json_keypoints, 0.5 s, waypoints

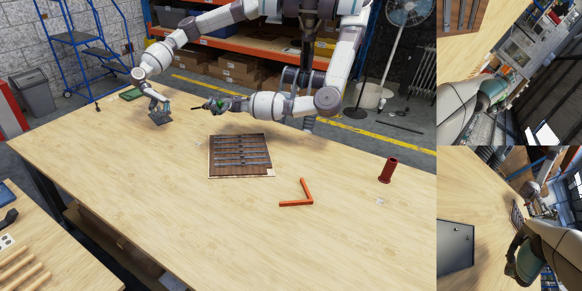R 624 -573 71, 50 23 -84, -30 95 8, 0, tips 23 49 133, 28 65 135, 9 55 83. L 628 -252 295, 44 -26 86, -90 -6 43, 0, tips 86 -117 98, 31 -58 102, 7 -52 93. Base. Camera 1591 313 844, -70 -39 -60, -47 88 -3
{"right": {"points": [564.4, -600.7, 171.5, 627.3, -582.9, 70.3, 621.3, -563.8, 72.0], "thumb": [23.5, 49.5, 133.3], "index": [27.9, 64.5, 135.1], "middle": [8.7, 54.9, 83.5]}, "left": {"points": [576.2, -221.6, 191.3, 619.4, -253.0, 299.2, 637.4, -251.7, 290.5], "thumb": [85.5, -116.5, 97.9], "index": [31.2, -58.1, 102.1], "middle": [6.9, -52.2, 92.8]}, "base": [0.0, 0.0, 0.000]}

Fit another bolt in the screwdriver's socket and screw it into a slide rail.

{"right": {"points": [570.2, -589.1, 178.5, 649.5, -575.5, 88.9, 647.6, -555.9, 92.5], "thumb": [24.0, 51.3, 132.4], "index": [28.0, 63.0, 134.4], "middle": [8.7, 54.9, 83.4]}, "left": {"points": [575.6, -222.0, 192.6, 619.2, -253.0, 300.5, 637.2, -251.8, 291.8], "thumb": [82.6, -117.8, 98.4], "index": [31.4, -58.5, 99.0], "middle": [7.0, -52.6, 89.3]}, "base": [-0.1, 0.0, 0.000]}
